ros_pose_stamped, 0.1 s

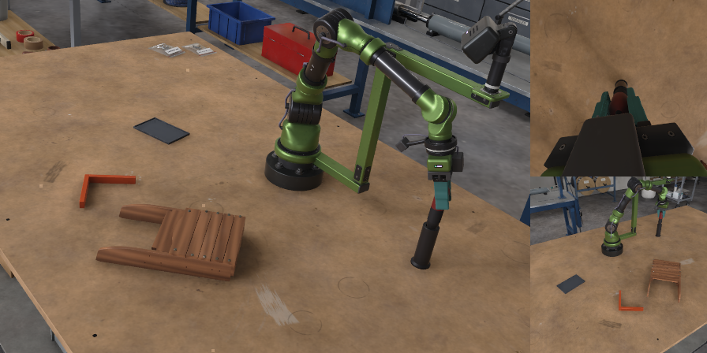R -8 476 947, -14 25 -96, 87 50 0, 31. Camera 1159 1131 1696, -59 -63 -51, -77 62 11
pose: {position: {x: -0.0082, y: 0.4758, z: 0.9470}, orientation: {x: -0.494, y: -0.857, z: -0.074, w: 0.125}}
gripper: {position: 0.0312}

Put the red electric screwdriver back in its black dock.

pose: {position: {x: -0.0083, y: 0.4758, z: 0.9455}, orientation: {x: -0.490, y: -0.859, z: -0.073, w: 0.125}}
gripper: {position: 0.0522}
